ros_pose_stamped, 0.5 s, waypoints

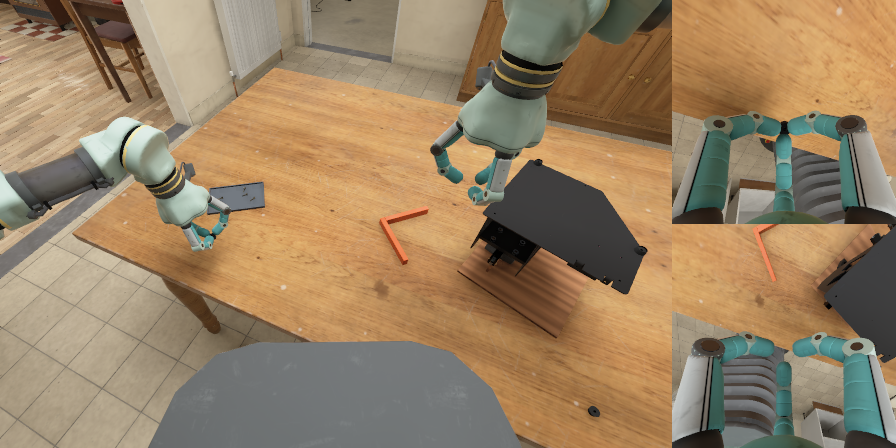R 430 -196 302, 0 2 -100, -54 -84 -2, 23, tips 0 -20 132, 17 10 132, -17 10 132. L 511 258 81, 1 -20 -98, 60 -78 16, 10, tips 0 13 132, 11 -6 131, -11 -7 132. Base. Camera 103 0 618, 63 -1 -77, -1 -100 0
right_pose: {position: {x: 0.4300, y: -0.1956, z: 0.3017}, orientation: {x: -0.960, y: 0.281, z: 0.003, w: 0.012}}
right_gripper: {position: 0.0232}
right_thumb: {thumb_x: 0.0000, thumb_y: -0.0204, thumb_z: 0.1324}
right_index: {index_x: 0.0166, index_y: 0.0096, index_z: 0.1323}
right_middle: {middle_x: -0.0166, middle_y: 0.0096, middle_z: 0.1323}
left_pose: {position: {x: 0.5107, y: 0.2584, z: 0.0809}, orientation: {x: 0.943, y: 0.318, z: -0.030, w: 0.096}}
left_gripper: {position: 0.0100}
left_thumb: {thumb_x: 0.0000, thumb_y: 0.0134, thumb_z: 0.1322}
left_index: {index_x: 0.0107, index_y: -0.0065, index_z: 0.1314}
left_middle: {middle_x: -0.0113, middle_y: -0.0068, middle_z: 0.1318}
base: {forward: 0.0000, left: 0.0000, turn_left: 0.000}

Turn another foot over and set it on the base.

right_pose: {position: {x: 0.4204, y: -0.1605, z: 0.2967}, orientation: {x: -0.918, y: 0.258, z: 0.083, w: 0.289}}
right_gripper: {position: 0.0250}
right_thumb: {thumb_x: 0.0000, thumb_y: -0.0202, thumb_z: 0.1329}
right_index: {index_x: 0.0176, index_y: 0.0106, index_z: 0.1323}
right_middle: {middle_x: -0.0168, middle_y: 0.0097, middle_z: 0.1324}
left_pose: {position: {x: 0.4795, y: 0.1488, z: 0.1509}, orientation: {x: 0.933, y: 0.102, z: -0.039, w: 0.344}}
left_gripper: {position: 0.0000}
left_thumb: {thumb_x: 0.0000, thumb_y: 0.0101, thumb_z: 0.1299}
left_index: {index_x: 0.0049, index_y: -0.0035, index_z: 0.1275}
left_middle: {middle_x: -0.0058, middle_y: -0.0034, middle_z: 0.1282}
